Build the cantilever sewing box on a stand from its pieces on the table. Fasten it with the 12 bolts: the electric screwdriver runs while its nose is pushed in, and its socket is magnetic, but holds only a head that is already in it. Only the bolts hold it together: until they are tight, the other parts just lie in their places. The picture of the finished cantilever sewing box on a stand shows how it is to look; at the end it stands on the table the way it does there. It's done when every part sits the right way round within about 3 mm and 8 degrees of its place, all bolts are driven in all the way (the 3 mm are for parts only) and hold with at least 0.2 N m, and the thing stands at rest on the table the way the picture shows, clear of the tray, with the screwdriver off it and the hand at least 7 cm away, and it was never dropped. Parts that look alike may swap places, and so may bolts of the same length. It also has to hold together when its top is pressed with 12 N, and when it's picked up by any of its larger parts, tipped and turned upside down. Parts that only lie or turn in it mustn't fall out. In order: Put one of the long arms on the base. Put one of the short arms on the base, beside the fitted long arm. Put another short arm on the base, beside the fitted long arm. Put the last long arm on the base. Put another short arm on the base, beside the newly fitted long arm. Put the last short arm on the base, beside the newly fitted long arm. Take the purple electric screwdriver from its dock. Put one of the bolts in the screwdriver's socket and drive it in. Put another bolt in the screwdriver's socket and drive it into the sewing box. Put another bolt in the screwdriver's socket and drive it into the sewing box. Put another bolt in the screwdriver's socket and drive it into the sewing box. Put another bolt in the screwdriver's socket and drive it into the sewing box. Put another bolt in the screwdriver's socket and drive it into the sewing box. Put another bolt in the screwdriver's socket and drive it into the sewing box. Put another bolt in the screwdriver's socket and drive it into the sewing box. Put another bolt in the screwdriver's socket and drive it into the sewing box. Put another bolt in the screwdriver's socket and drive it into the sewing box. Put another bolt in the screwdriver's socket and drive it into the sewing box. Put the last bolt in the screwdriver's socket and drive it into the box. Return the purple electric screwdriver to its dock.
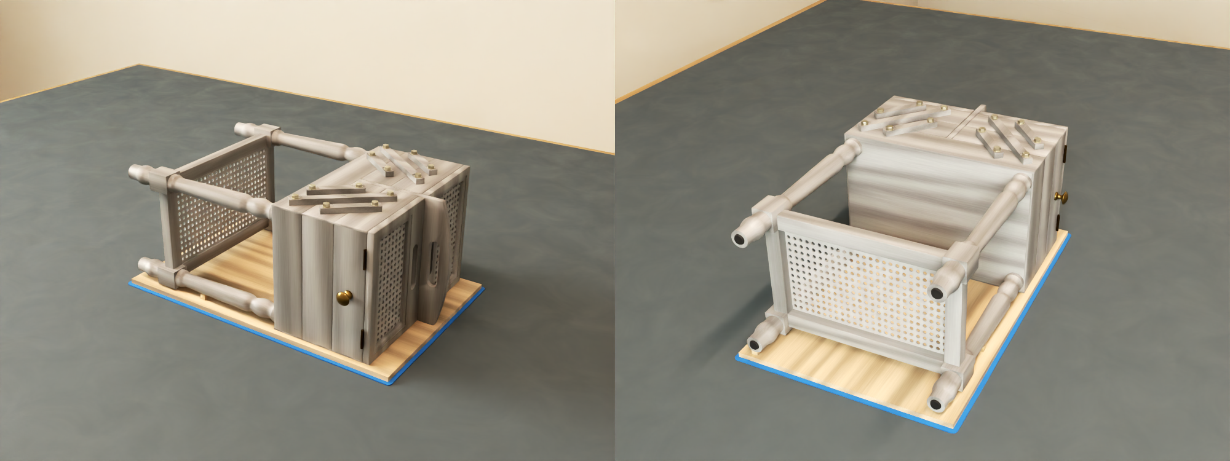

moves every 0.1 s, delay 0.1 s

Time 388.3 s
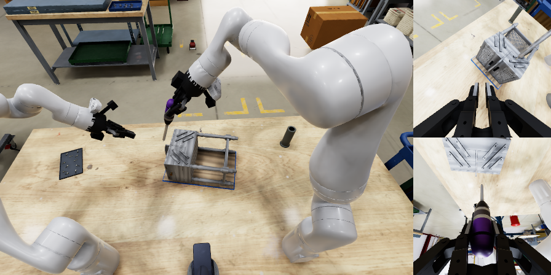C551 R470617374440580501495498400033e539536300 L423658383567572519559464428012e340562305

R502507470499508484500e479509462 L475510500479478502500
R502508475500507487500 L475511501479476502500
R502508482500505490500e491505482 L475512501479474502500
R501508490500503494500 L474512501479473503500
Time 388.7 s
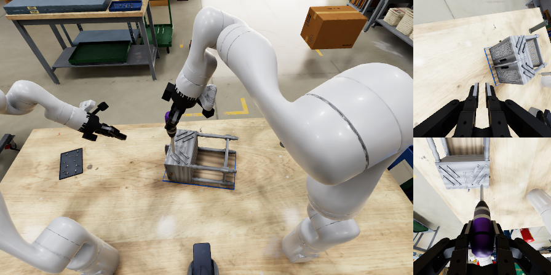C551 R471619362458591507483499401033e533539284 L412662383559579517578449465012e349555307

R500507496 L472513500480472503500
R500505499 L474512499481473503500
L474512500482473503500
L475511501484473504500
